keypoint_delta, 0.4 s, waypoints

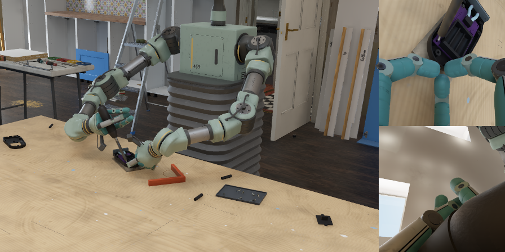R -213 481 1678, 82 -36 -44, 41 -16 90, 26, tips 0 25 137, 13 13 155, -18 9 156. L -172 651 1685, -49 56 67, -6 -79 61, 7, tips 0 12 133, 10 -6 132, -10 -6 133. Base. Camera 689, 1 29 96, 100 -3 0

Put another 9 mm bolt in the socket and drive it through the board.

R500499500502500504498501496t504511491i499497500m503493498 L500500500500496503500503497t500500500i500500500m500500500 B500500500
